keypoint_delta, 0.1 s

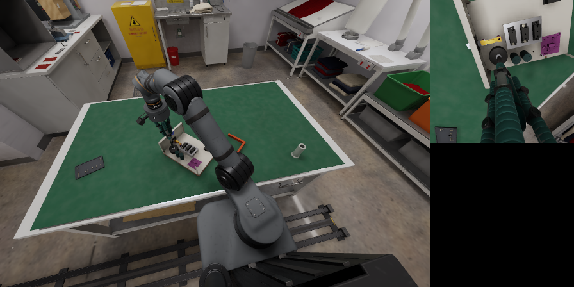R -258 598 509, 2 100 0, 100 -2 -4, 30. Base. Camera 771, 0 80 60, 100 0 0

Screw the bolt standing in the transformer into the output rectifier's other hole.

R501501500529499499471500501
